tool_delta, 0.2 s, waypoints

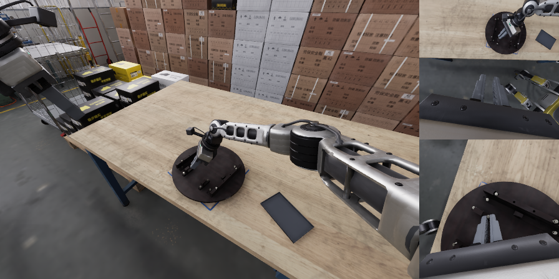R -64 517 454, -48 88 -1, 6 4 100, 6. L -279 172 297, 22 94 25, 73 0 -68, 17. Base. Head -13 40. Camera 567, 0 64 77, 100 0 0

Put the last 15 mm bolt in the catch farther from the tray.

R500499501500500500494 L500500500500500500500 B500500500
